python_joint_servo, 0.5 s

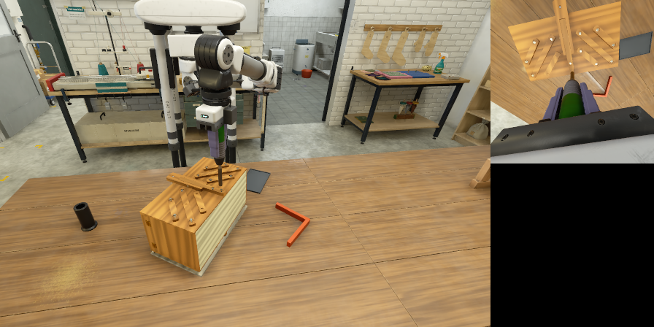R joints -48 99 71 85 -98 -109 81, 785 53 1076, 0 0 -100, -86 50 0, 31. Torso joints 629. Base. Camera 1335 30 1380, -83 14 -54, 15 99 2
arm.servo_j([-0.840, 1.727, 1.243, 1.480, -1.702, -1.906, 1.411])
arm.gripper.move(0.031)
torso.move(0.629)
base.move(0.000, 0.000, 0.000)

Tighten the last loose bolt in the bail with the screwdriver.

arm.servo_j([-0.839, 1.720, 1.247, 1.481, -1.696, -1.902, 1.412])
arm.gripper.move(0.000)
